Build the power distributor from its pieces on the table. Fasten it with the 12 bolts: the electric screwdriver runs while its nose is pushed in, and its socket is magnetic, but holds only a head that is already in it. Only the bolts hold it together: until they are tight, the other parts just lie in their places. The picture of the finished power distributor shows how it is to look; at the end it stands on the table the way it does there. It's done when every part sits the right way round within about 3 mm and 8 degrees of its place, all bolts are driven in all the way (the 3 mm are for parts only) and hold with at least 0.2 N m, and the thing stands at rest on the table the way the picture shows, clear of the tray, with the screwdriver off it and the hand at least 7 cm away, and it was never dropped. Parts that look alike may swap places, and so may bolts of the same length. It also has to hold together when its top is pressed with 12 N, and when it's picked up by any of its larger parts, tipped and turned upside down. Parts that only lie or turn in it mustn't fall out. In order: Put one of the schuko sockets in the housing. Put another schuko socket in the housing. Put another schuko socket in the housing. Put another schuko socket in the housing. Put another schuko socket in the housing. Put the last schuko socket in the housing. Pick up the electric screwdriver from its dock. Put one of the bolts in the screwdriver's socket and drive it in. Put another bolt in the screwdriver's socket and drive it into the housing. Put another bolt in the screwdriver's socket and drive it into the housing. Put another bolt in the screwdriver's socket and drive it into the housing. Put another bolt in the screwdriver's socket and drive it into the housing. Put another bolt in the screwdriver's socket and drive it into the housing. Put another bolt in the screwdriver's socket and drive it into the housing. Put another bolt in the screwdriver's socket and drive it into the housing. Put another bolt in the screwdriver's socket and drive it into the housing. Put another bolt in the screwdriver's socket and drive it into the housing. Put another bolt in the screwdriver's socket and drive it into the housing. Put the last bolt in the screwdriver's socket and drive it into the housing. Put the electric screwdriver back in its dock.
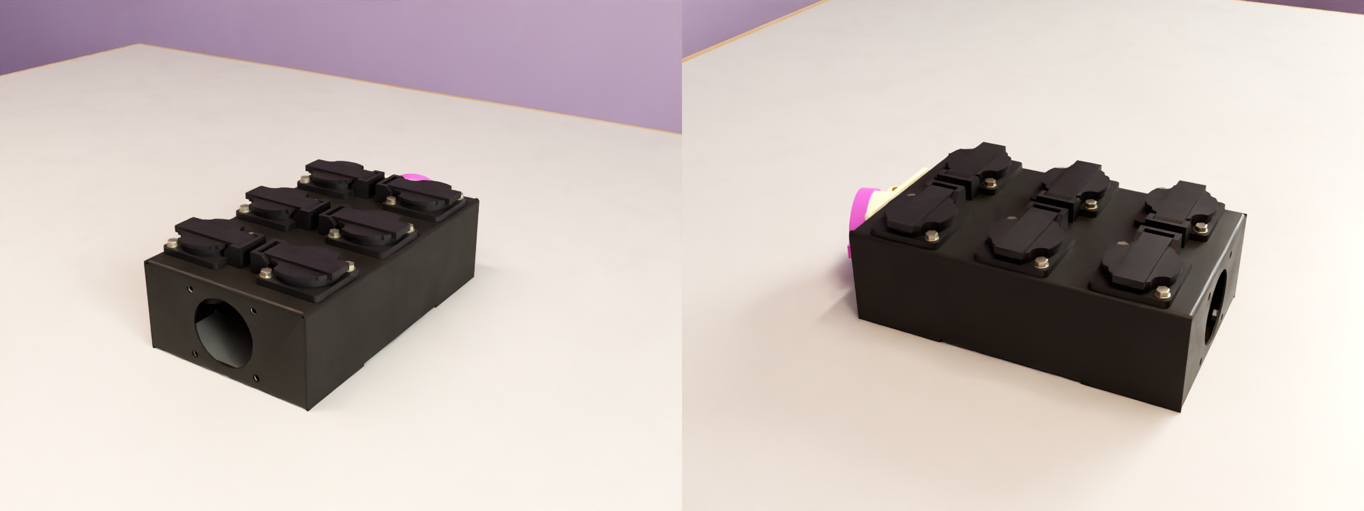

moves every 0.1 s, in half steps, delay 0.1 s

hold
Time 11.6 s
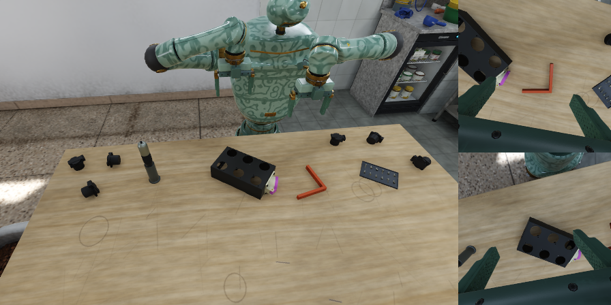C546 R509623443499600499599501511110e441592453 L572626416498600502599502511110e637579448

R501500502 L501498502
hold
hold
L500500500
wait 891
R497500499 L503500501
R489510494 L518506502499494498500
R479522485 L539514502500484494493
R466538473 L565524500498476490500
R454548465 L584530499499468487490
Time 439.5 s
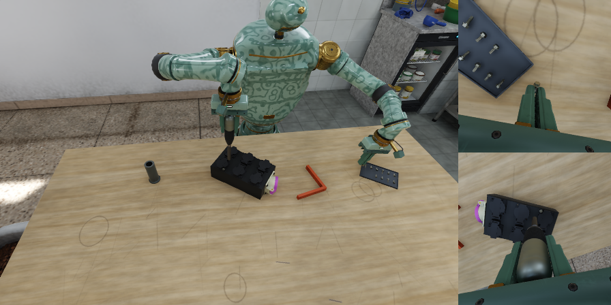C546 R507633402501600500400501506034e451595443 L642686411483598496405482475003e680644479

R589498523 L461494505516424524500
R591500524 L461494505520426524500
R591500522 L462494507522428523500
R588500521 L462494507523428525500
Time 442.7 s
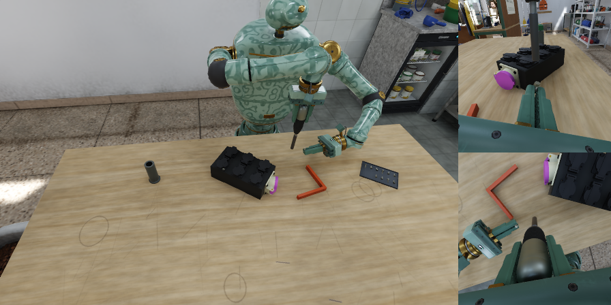C546 R567634416501600500400501506034e498593428 L581675417403512481483519597003e675658485

L458494497533492517500
L453494495519494510500
L455496494508498503500
L461498494
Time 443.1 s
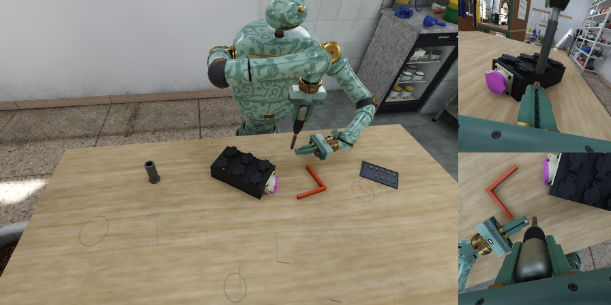C546 R567634415501600500400501506034e498593428 L571674416403507478478500598003e670663482

L472500494
L486500497
hold
L501498502
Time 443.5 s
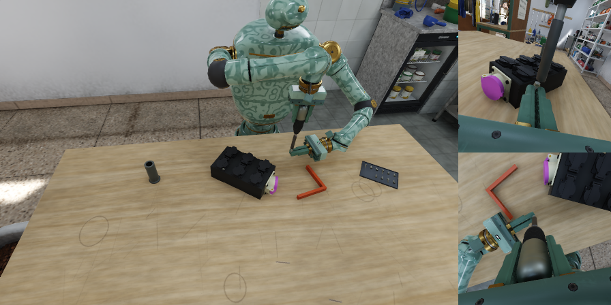C546 R567634415501600500400501506034e498593428 L568674415403507478478500598003e668663480

hold
L499498503
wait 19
R500500500
R501502497
R499504498
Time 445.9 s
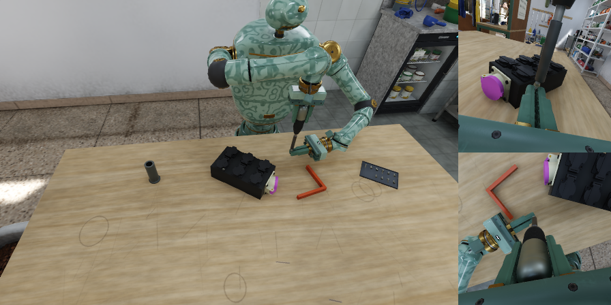C546 R567634415501600500400501506034e498593428 L568674415403507479479501598003e668663480

R500506500
R498508501
R499510503
R499510503
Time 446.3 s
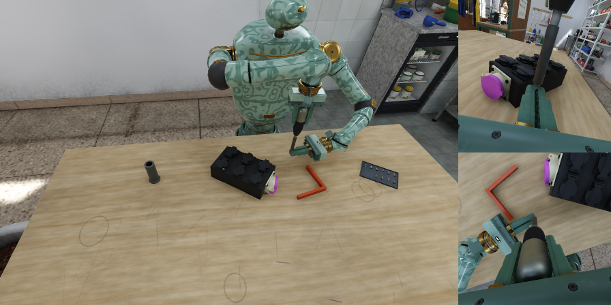C546 R567636415501600501400501506034e497594428 L568675415403508479478500598003e668663480

R501508502
L500494500501500502500
hold
R499504503
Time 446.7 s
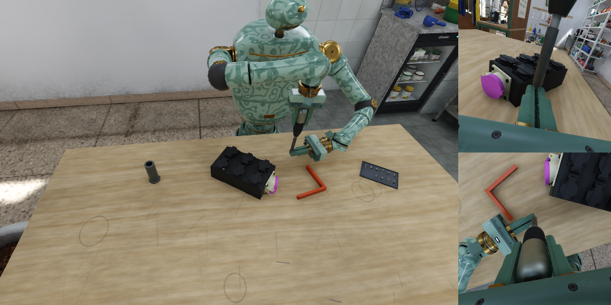C546 R567637415501600500400501506034e498595428 L568675415403508479479500598002e668663480

R499506503 L499494503
hold
R499506503
R499506503
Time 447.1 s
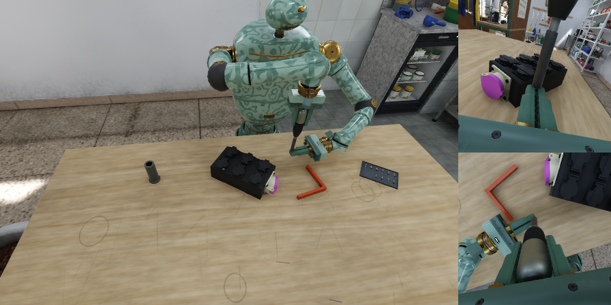C546 R567637415501600500400501506034e497595428 L568674415403508479479500598003e668663480

hold
hold
R501506502
hold
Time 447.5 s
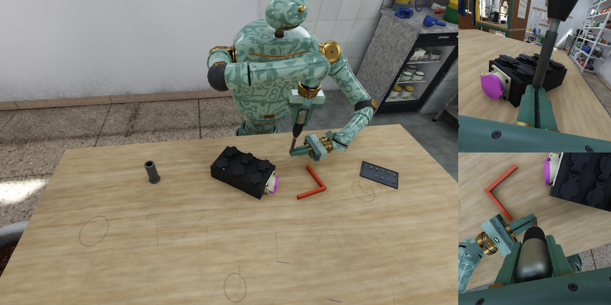C546 R567638415501600501400501506034e497595427 L568675415403508479479500598004e668663480

R501506502
R499506503 L500494500500500500506
R498506501
hold
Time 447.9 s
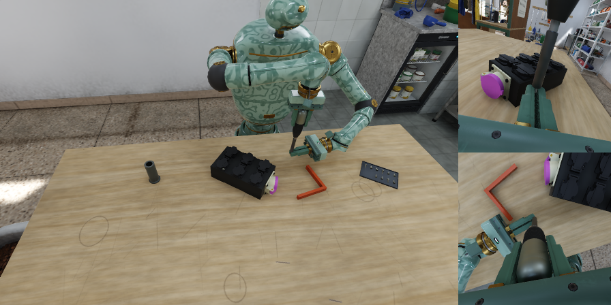C546 R567638415501600501400501506034e497595427 L568675415403508479478500598004e668662479

hold
hold
hold
L499496503
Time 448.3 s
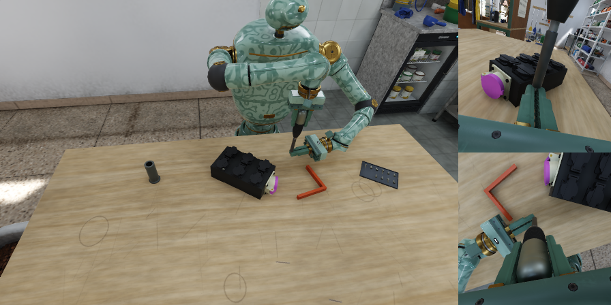C546 R567638415501600500400501506034e497596427 L568675415403508479479500598004e668663480

L499494503
hold
L500496500
L498496501499500503500
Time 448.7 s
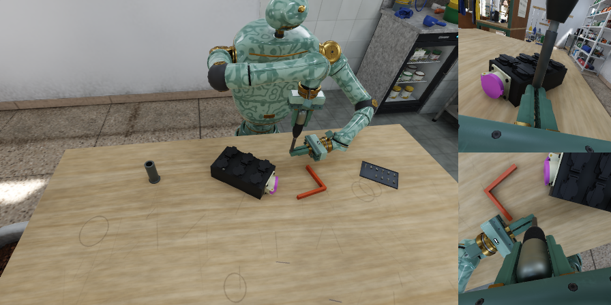C546 R567638415501600500400501506034e497595427 L568675415403509479479500598004e668663479

L498494501
Re495468510
Le499504503
hold
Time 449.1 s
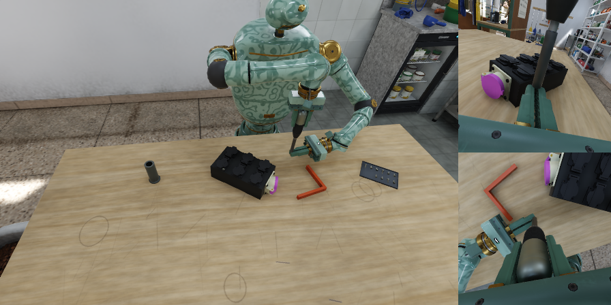C546 R567638415501600500400501506034e497591429 L568674415403508479479500598004e668663480

hold
hold
hold
hold
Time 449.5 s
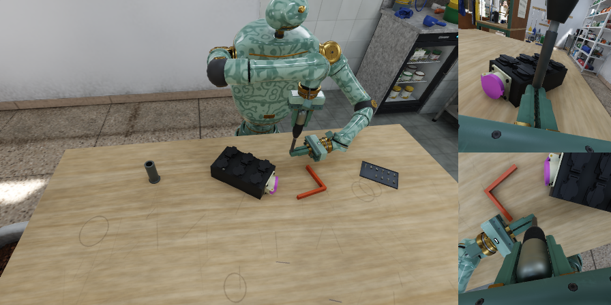C546 R567638415501600501400501506034e497592429 L568675415403508479479500598004e668664480

L500496500
hold
hold
hold
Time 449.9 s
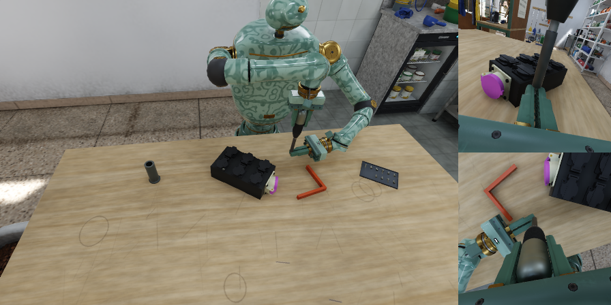C546 R567638415501600500400501506034e497591429 L568675415403508479479500598004e668663480

hold
hold
hold
hold
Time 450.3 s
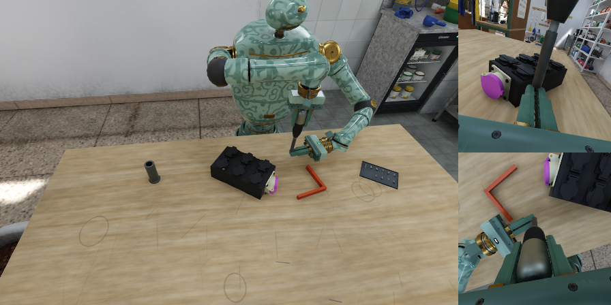C546 R567638415501600500400501506034e497592429 L568675415403508479479500598003e668664480

hold
hold
hold
hold
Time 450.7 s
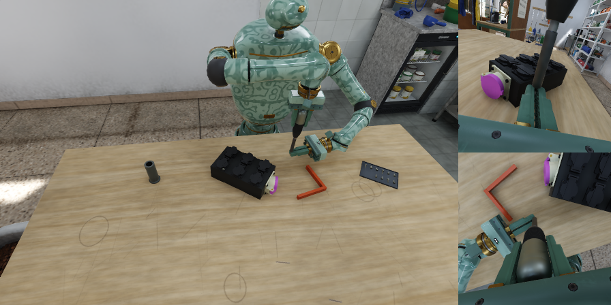C546 R567638415501600500400501506034e497591429 L568675415403508479479500598004e668664480

hold
hold
hold
L501496502501498502514
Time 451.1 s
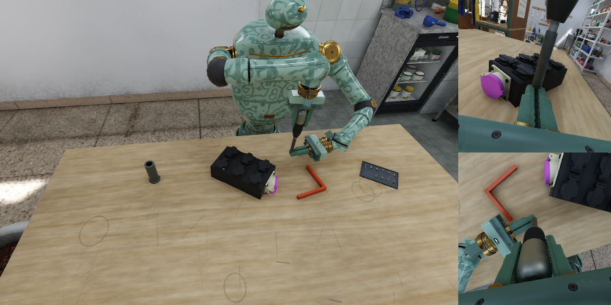C546 R567638415501600500400501506034e497592429 L568675415403508479479500598004e668664480

L500494500500498500512
hold
hold
L501502504
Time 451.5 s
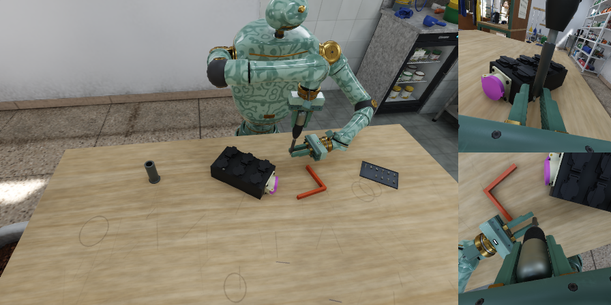C546 R567639415501600500400501506034e497592428 L568674415403508478478500598016e668663480

L515502505
L533504508
R494488502 L554504511488504496500
R484476502 L566504515471508488500
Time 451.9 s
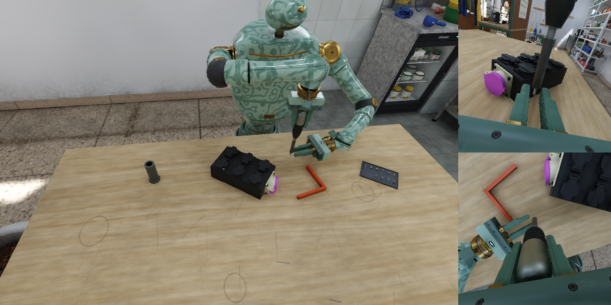C546 R566638415501600501400501506034e496592428 L576675417403509479480506598016e671663484

R461476500 L562506510453512478500
R435488500 L549508504439514470500
R418496500 L541508501430518465500
R412496500 L540506499428518464500
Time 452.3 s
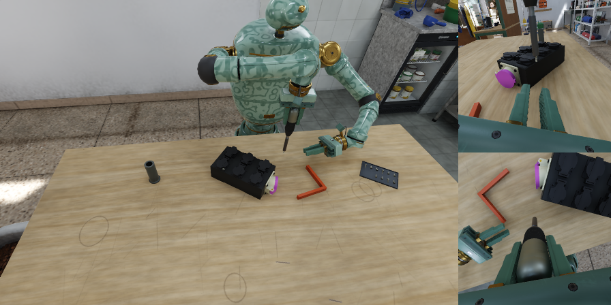C546 R554636414502600500400502506034e485591430 L586676417404520483493546589016e676659488

R412496500 L542506498428520466500
R414498500 L541506501429524468496
R413498498 L541506501431530467500
R413496498 L541506501433532466500
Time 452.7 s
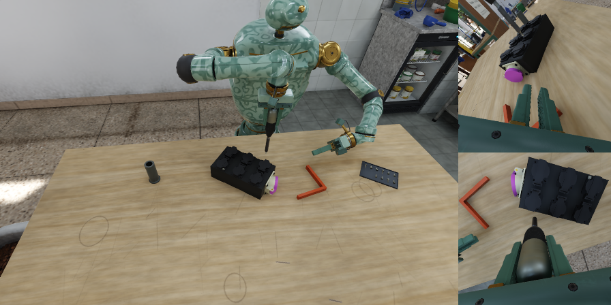C546 R536636414502600500400502506034e468591434 L595678417408535485522582552012e679657490

R413496498 L541506501435534466500
R412496500 L541506501436536467500
R412496500 L541506501436538467500
R412498500 L541506501438540469503
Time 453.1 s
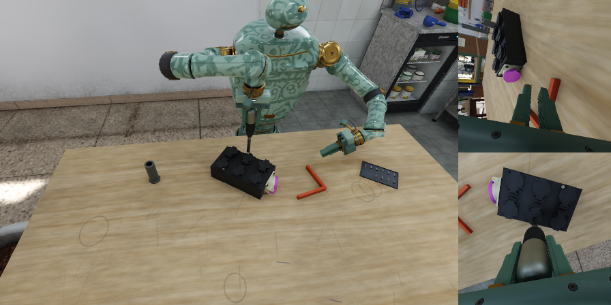C546 R517636413501600500400501506034e453592443 L604679416415550487551586500012e680654490

R412498500 L541506501440544468500
R413498498 L541504501443550469500
R424500498 L541506501444552468495
R438506501 L543504500446552467500
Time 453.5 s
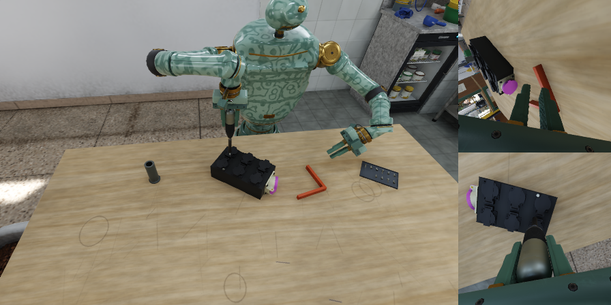C546 R500636413502600500400502506034e441595452 L613680416424565491558561447011e681653490

R460512501 L545504499447552469500
R479518502 L543504500450554470500
R492520501 L543506500451558470500
R498516501 L544504502456562470500
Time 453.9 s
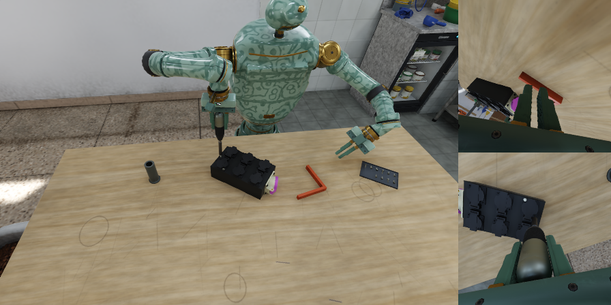C546 R494640413501600500400501506034e437597455 L622681416437577492538522410009e682651489

R501510502 L544502502459564471500
L543504500459564471500
L543504500461566472500
L543504500464566473500
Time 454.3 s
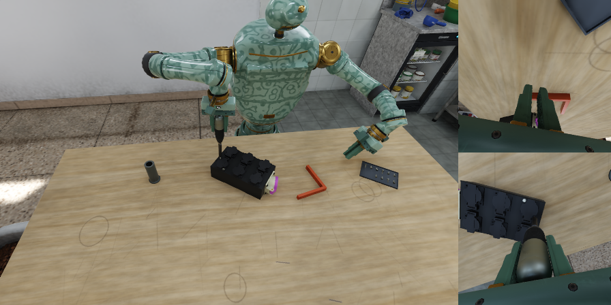C546 R494642413501600500400501506034e437598455 L631681416451587494493489401009e682650488

L543502500466568475500
L544504502470572473500
L546504501474574474500
L545504499477574475500
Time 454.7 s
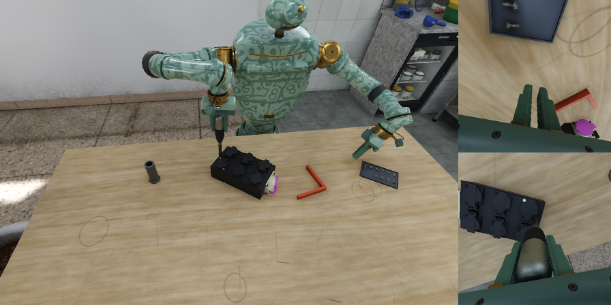C546 R494642413501600500400501506034e437598455 L640682417466594496441475423009e681650486

L543502500478572477500e493506494
L541502501478570477500
L539502502483568479500
L539500502490564480500
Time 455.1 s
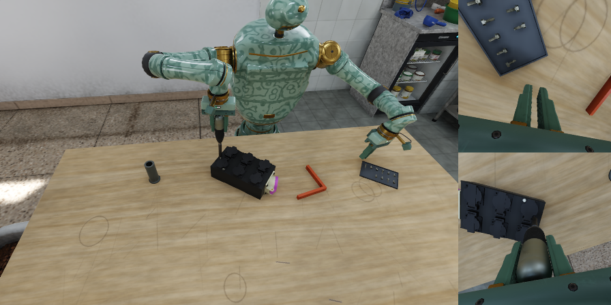C546 R494642413501600500400501506034e437598455 L649683417480598496408479467009e680651485

L537500501493562481500
L535502501495562483500
L535502501495562483500
L535500501495562483500
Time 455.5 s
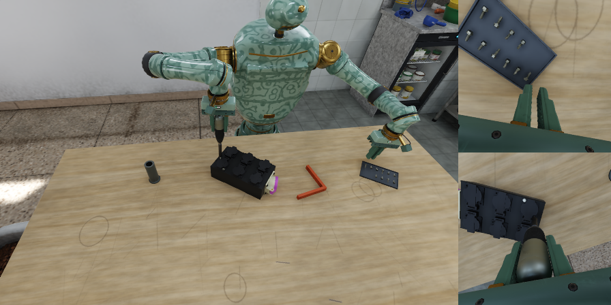C546 R494642413501600500400501506034e437598455 L657684417491600498401491513009e680650484

L530508501496556484500
L526518500497546486500e496512506
L518530502498530490500
L510540503499516496500
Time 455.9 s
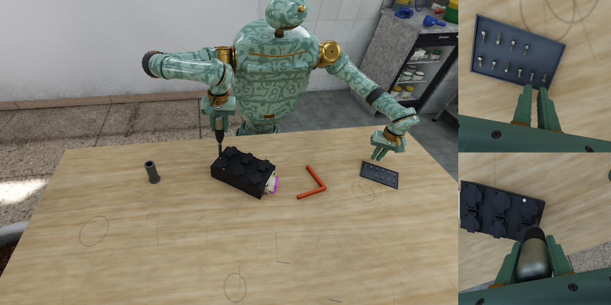C546 R494642413501600500400501506034e437598455 L663687417500600498411501546009e678653484

L503542501499506498500
L503536501499502498500
L501522502
L501510502
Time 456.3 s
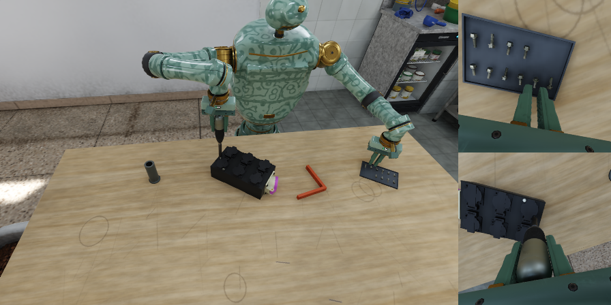C546 R494642413501600500400501506034e437598455 L663695417501600497413502549009e676658486

L500500500
hold
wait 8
L500502500
L500504500498500501500
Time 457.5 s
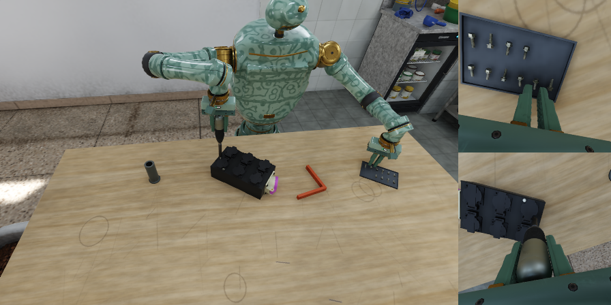C546 R494642413501600500400501506034e437598455 L663696417501600497413502548009e676658486

L500504500
L501506502
L501506502
L499506503
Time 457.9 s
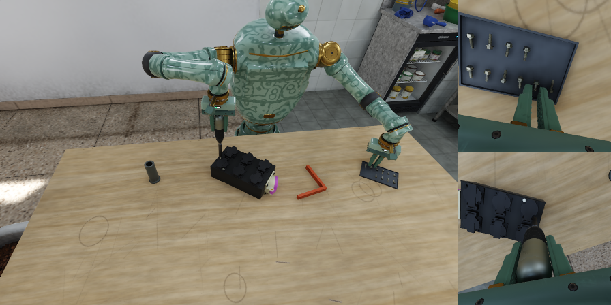C546 R494642413501600500400501506034e437598455 L663697417501600497413502548009e675659486

L498506501
L500506500
hold
L501500502
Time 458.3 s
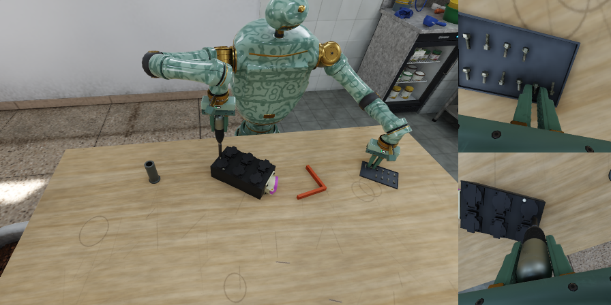C546 R494642413501600500400501506034e437598455 L663698417501600497413502548009e675660486

hold
hold
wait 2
Le529462502
hold
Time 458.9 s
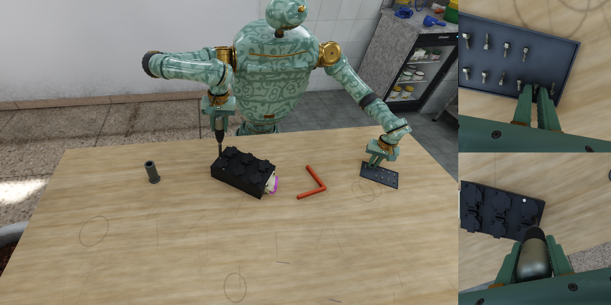C546 R494642413501600500400501506034e437598455 L663698417500600496413502548009e677657487

hold
L498502501
L500502500
L501504502
hold
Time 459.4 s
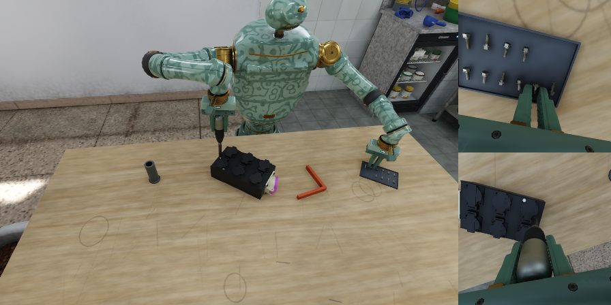C546 R494642413501600500400501506034e437598455 L663698417501600496412502548009e678655487

hold
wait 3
Le506488500
L501504502500500500497
hold
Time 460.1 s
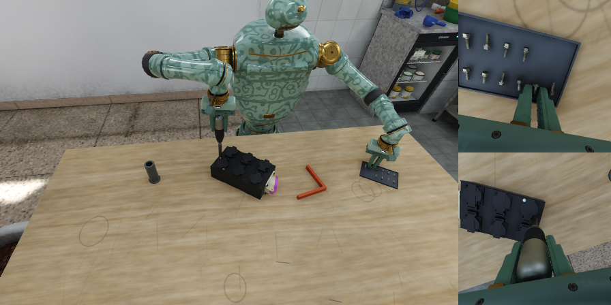C546 R494642413501600500400501506034e437598455 L663698417501600497412502548003e679654487

L500504500500500500497
L500504500
hold
R500496500 L500504500500502500506
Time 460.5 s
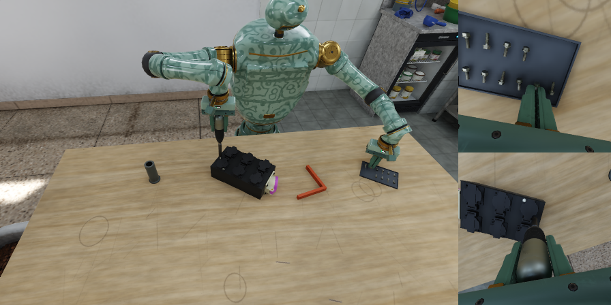C546 R494642413501600500400501506034e437598455 L663698417501600497412502548003e679654487

hold
L500504500500500500500
hold
hold
hold
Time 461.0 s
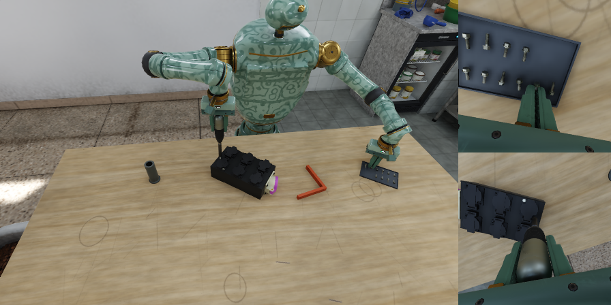C546 R494642413501600500400501506034e437598455 L663698417501600497413502549003e679654487

hold
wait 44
R502500499
R502502499
R502506499
